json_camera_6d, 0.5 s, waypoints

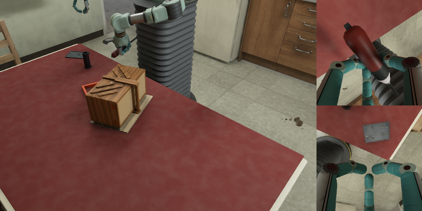R -492 -609 1690, -10 80 59, -68 -49 55, 12, tips 0 -14 132, 12 7 132, -12 7 133. L -213 -324 1530, -5 44 90, -78 -58 24, 20, tips 0 30 146, 6 -10 140, -6 -10 140. Base. Camera 835, -1 -79 -61
{"right": {"position": [-0.492, -0.609, 1.690], "rotation": [-0.730, 0.346, -0.589, -0.676, -0.486, 0.553], "gripper": 0.012, "thumb": [0.000, -0.014, 0.132], "index": [0.012, 0.007, 0.132], "middle": [-0.012, 0.007, 0.133]}, "left": {"position": [-0.213, -0.324, 1.530], "rotation": [-0.628, 0.686, -0.367, -0.776, -0.583, 0.240], "gripper": 0.020, "thumb": [0.000, 0.030, 0.146], "index": [0.006, -0.010, 0.140], "middle": [-0.006, -0.010, 0.140]}, "base": [0.000, 0.000, 0.000]}

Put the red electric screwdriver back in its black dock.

{"right": {"position": [-0.492, -0.609, 1.690], "rotation": [-0.730, 0.346, -0.589, -0.676, -0.487, 0.553], "gripper": 0.012, "thumb": [0.000, -0.014, 0.132], "index": [0.012, 0.007, 0.132], "middle": [-0.012, 0.008, 0.133]}, "left": {"position": [-0.211, -0.339, 1.527], "rotation": [-0.258, 0.910, -0.325, -0.960, -0.278, -0.017], "gripper": 0.005, "thumb": [0.000, 0.002, 0.133], "index": [-0.008, 0.005, 0.127], "middle": [0.008, 0.004, 0.127]}, "base": [0.000, 0.000, 0.000]}
